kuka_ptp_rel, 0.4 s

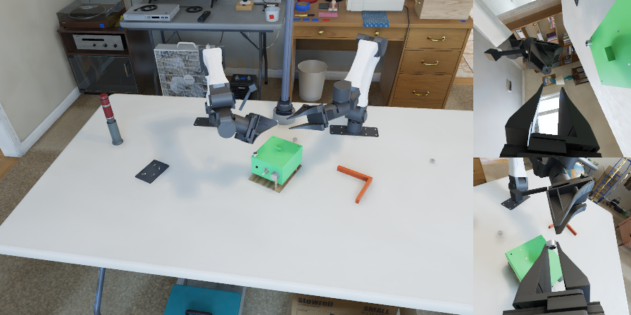R joints 20 22 83 63 28 70, 361 -13 228, -21 87 -45, 75 44 49, 17. L joints 23 -18 147 -37 59 61, 350 48 222, 59 -81 -2, 37 29 -88, 32. Camera 1448 96 979, -75 -17 -64, -18 98 -5

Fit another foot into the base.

R: PTP_REL {A1 4.80, A2 5.46, A3 -15.25, A4 12.44, A5 17.50, A6 -10.08}
R: GRIP(16.1)
L: PTP_REL {A1 -7.90, A2 -8.90, A3 -0.25, A4 22.87, A5 12.00, A6 1.16}
